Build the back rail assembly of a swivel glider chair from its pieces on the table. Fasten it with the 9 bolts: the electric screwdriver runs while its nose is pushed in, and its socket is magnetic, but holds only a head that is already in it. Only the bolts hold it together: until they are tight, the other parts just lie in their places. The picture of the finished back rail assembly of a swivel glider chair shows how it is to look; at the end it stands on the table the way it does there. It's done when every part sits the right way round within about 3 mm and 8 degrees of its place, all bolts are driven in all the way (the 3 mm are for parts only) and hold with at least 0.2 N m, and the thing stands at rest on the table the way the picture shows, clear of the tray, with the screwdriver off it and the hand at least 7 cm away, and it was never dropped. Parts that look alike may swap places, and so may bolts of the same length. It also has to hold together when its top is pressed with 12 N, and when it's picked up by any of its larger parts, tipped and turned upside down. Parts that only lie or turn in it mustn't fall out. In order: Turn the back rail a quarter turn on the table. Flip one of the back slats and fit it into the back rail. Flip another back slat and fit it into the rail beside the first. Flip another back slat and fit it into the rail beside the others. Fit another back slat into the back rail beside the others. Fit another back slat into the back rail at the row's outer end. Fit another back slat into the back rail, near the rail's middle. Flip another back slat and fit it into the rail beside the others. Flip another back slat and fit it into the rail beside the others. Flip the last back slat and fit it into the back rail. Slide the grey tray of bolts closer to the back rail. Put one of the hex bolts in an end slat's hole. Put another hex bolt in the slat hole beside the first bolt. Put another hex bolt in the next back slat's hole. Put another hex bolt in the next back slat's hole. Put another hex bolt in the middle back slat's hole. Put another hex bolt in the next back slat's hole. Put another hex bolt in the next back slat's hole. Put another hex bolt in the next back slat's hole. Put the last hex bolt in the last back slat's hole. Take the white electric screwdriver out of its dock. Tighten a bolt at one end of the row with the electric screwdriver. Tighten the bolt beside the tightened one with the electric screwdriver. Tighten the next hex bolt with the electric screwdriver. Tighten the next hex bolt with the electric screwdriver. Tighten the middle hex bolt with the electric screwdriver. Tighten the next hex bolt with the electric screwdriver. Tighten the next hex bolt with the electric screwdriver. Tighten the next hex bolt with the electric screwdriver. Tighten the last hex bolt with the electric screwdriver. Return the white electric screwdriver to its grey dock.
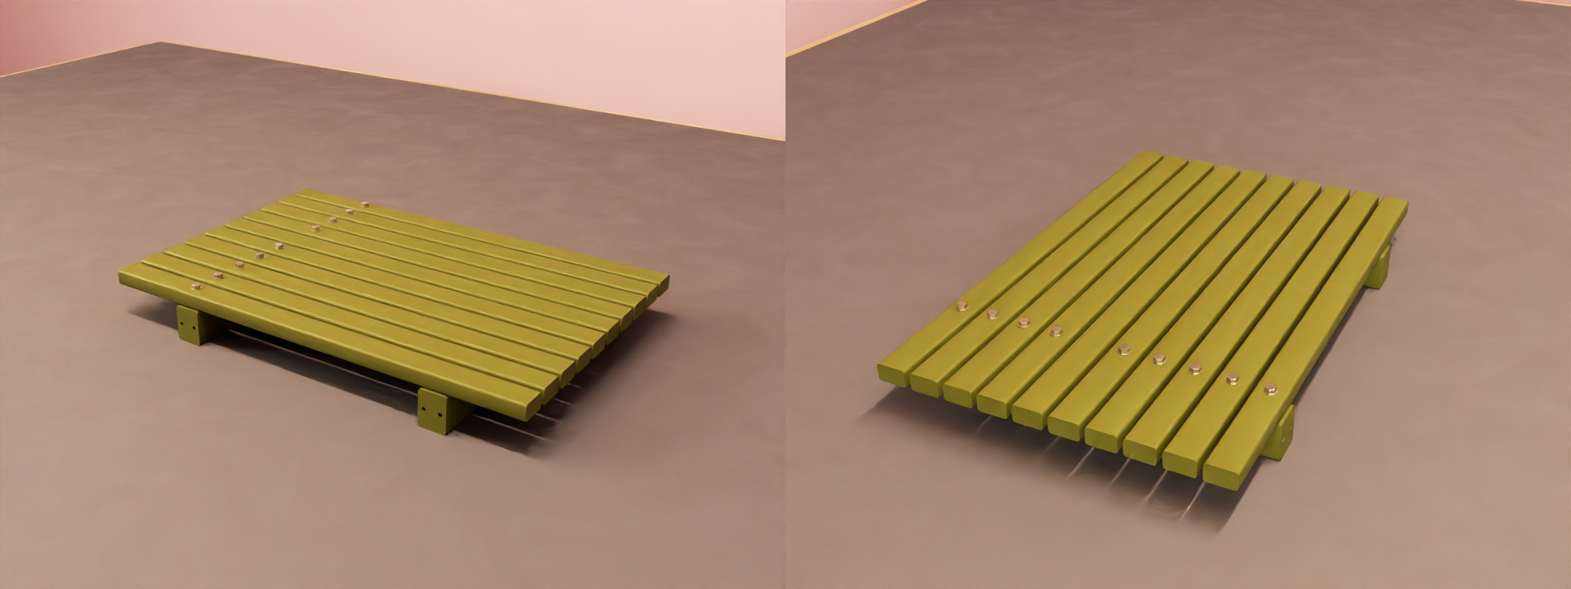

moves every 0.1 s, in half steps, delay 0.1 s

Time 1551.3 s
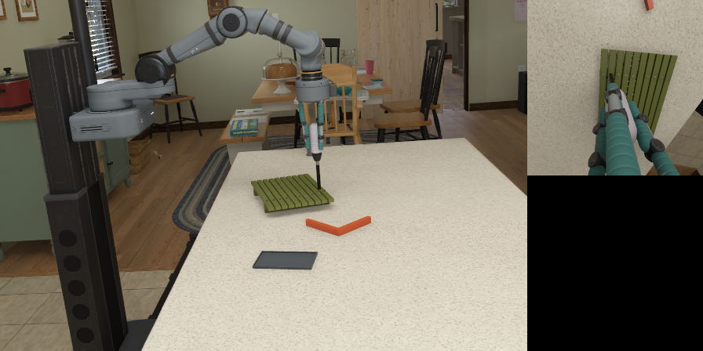C516 R533614714500600500449500414033e478518722

R497504503
R499502503
hold
R500500500
R500502500
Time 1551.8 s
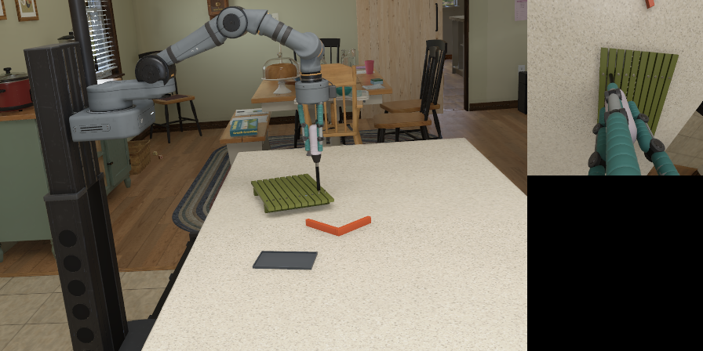C516 R532615715500600500449500414033e479518722

R500502500
R498502501
hold
R500496500
hold
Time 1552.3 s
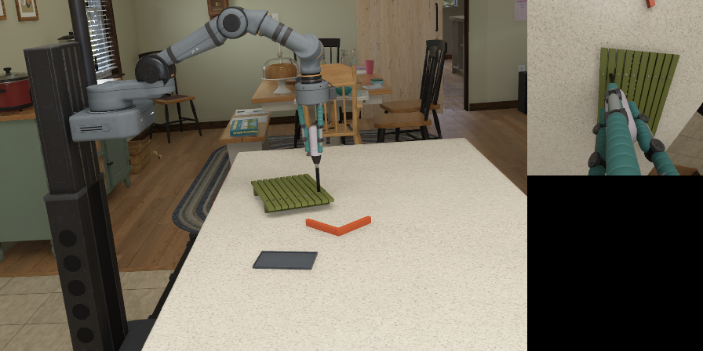C516 R532616715500600500449500414033e479518722

hold
hold
hold
hold
hold
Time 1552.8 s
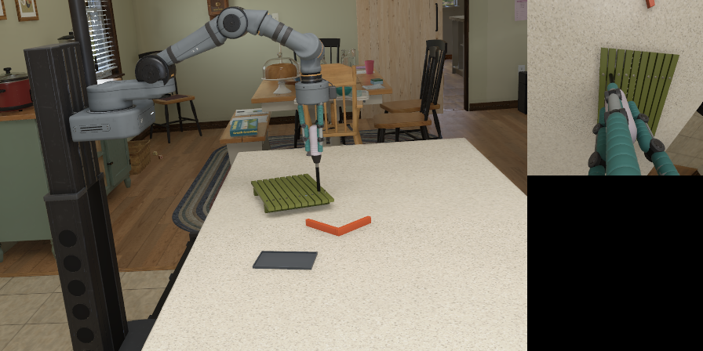C516 R532615715500600500449500414033e479518722

hold
hold
hold
hold
R500492500
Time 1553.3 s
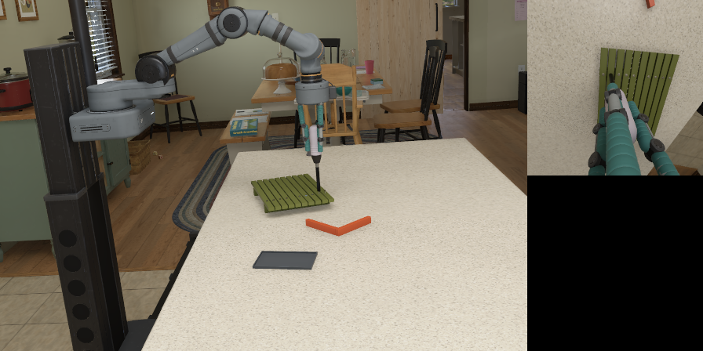C516 R532615715500600500449500414033e479518722

R500486500
R501482497
R503484492
R503490488
R502496490
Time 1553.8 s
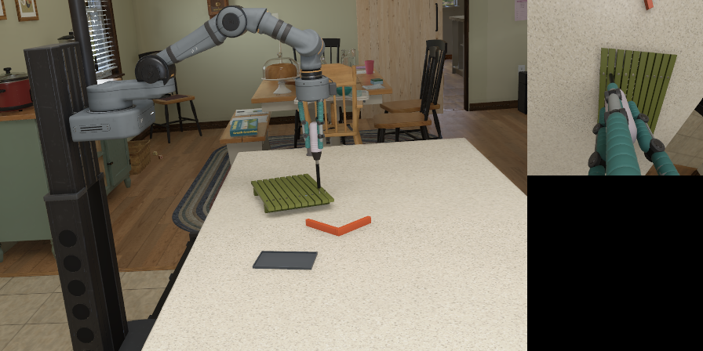C516 R533612714500600500449500414033e478518721

R500498496
hold
hold
hold
hold
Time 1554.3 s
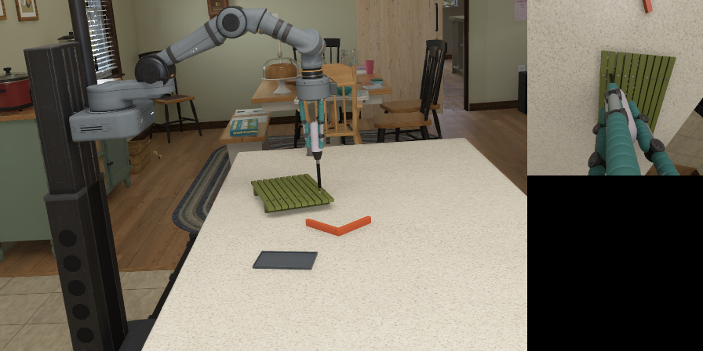C516 R533612713500600500449500414033e478518721

hold
hold
hold
hold
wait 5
R499498503
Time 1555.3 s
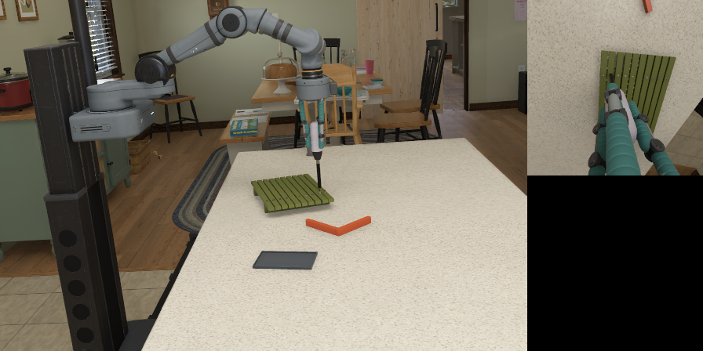C516 R533612713500600500449500414033e478518721

R497498508
R496500510
R495500509
R496500506
hold
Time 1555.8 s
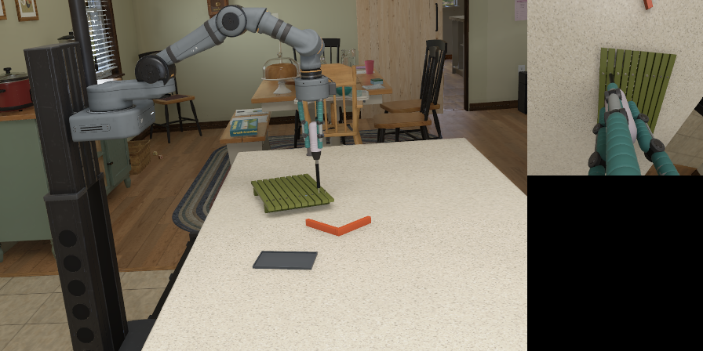C516 R532612715500600500449500414033e478517722

R500500500
R500500500
R500500500
R498500501
R498502501
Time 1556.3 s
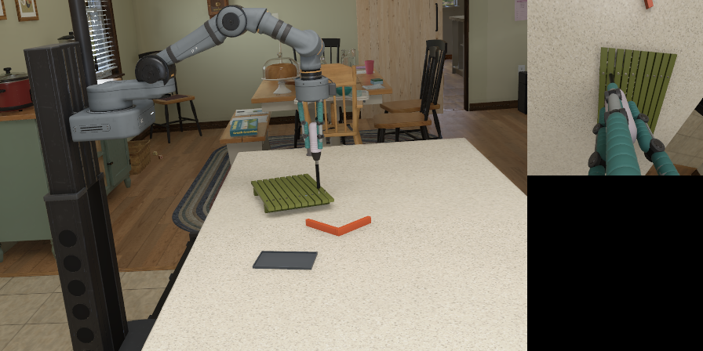C516 R532613715500600500449500414033e478517722

hold
R500502500
R500502500
R500502500
R500502500
